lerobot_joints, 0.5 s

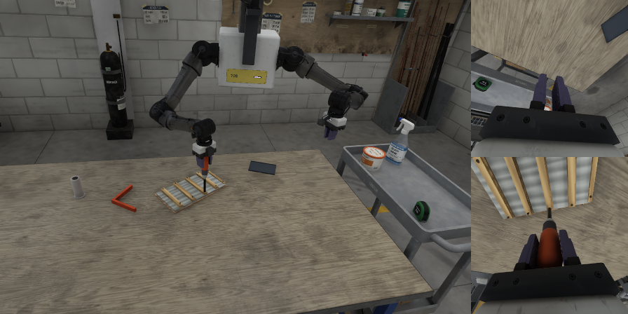R joints 38 32 -47 101 49 -102 5, 499 -192 195, 1 1 -100, -67 74 0, 35. L joints 41 61 -36 115 73 -106 158, 448 370 334, 0 0 -100, -88 -47 0, 14. Torso joints 461. Base. Camera 1647 -128 969, -84 5 -54, 2 100 6
{"right_j1.pos": 38.0, "right_j2.pos": 32.0, "right_j3.pos": -47.5, "right_j4.pos": 100.6, "right_j5.pos": 49.4, "right_j6.pos": -102.4, "right_j7.pos": 4.9, "right_grip.pos": 37, "left_j1.pos": 41.0, "left_j2.pos": 61.0, "left_j3.pos": -36.5, "left_j4.pos": 114.7, "left_j5.pos": 73.4, "left_j6.pos": -106.3, "left_j7.pos": 158.5, "left_grip.pos": 15, "t1.pos": 461.3, "forward.pos": 0.0, "left.pos": 0.0, "turn_left.pos": 0.0}

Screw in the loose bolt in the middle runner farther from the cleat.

{"right_j1.pos": 38.6, "right_j2.pos": 32.0, "right_j3.pos": -45.5, "right_j4.pos": 95.9, "right_j5.pos": 54.1, "right_j6.pos": -101.8, "right_j7.pos": 1.1, "right_grip.pos": 0, "left_j1.pos": 41.0, "left_j2.pos": 61.1, "left_j3.pos": -36.4, "left_j4.pos": 114.7, "left_j5.pos": 73.5, "left_j6.pos": -106.3, "left_j7.pos": 158.5, "left_grip.pos": 15, "t1.pos": 461.0, "forward.pos": -0.1, "left.pos": 0.0, "turn_left.pos": 0.0}
